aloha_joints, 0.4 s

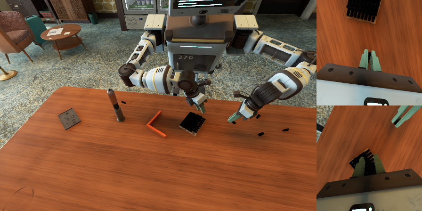R joints 107 19 -78 104 -98 74 -49, 459 55 109, 0 44 -90, 76 59 29, 27. L joints 112 57 -86 109 -80 70 -68, 494 207 93, 1 -40 -91, -89 42 -19, 8. Torso joints 349. Base. Camera 994 -50 717, -65 -15 -74, -17 98 -5
[1.963, 0.990, -1.495, 1.900, -1.404, 1.223, -1.195, 0.08, 1.871, 0.334, -1.365, 1.812, -1.705, 1.294, -0.851, 0.25, 0.349, 0.000, 0.000, 0.000]

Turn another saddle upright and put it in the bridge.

[1.876, 1.054, -1.411, 1.959, -1.261, 1.080, -1.916, 0.06, 1.803, 0.340, -1.303, 1.741, -1.675, 1.095, -1.595, 0.25, 0.347, 0.000, 0.000, 0.000]
